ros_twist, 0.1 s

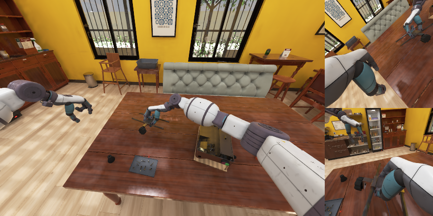R 749 98 107, -47 41 -78, 56 82 9, 11, tips 22 36 152, 23 80 154, 9 56 79. L 699 470 225, 1 0 -100, -90 43 -1, 36, tips 21 -19 153, 21 -97 155, 9 -55 92. Base. Head 0 38. Camera 218 0 658, 79 0 -62, 0 -100 0

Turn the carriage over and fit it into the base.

right_twist: {linear: {x: -0.002, y: -0.168, z: 0.075}, angular: {x: -0.02, y: -0.07, z: -0.62}}
right_gripper: {position: 0.000}
right_thumb: {thumb_x: 0.000, thumb_y: 0.000, thumb_z: 0.000}
right_index: {index_x: 0.000, index_y: 0.000, index_z: 0.000}
right_middle: {middle_x: 0.000, middle_y: 0.000, middle_z: 0.000}
left_twist: {linear: {x: 0.000, y: 0.000, z: 0.000}, angular: {x: 0.00, y: 0.00, z: 0.00}}
left_gripper: {position: 0.036}
left_thumb: {thumb_x: 0.000, thumb_y: 0.000, thumb_z: 0.000}
left_index: {index_x: 0.000, index_y: 0.000, index_z: 0.000}
left_middle: {middle_x: 0.000, middle_y: 0.000, middle_z: 0.000}
cmd_vel: {linear: {x: 0.000, y: 0.000}, angular: {z: 0.00}}
head: {pan: 0.00, tilt: 0.00}
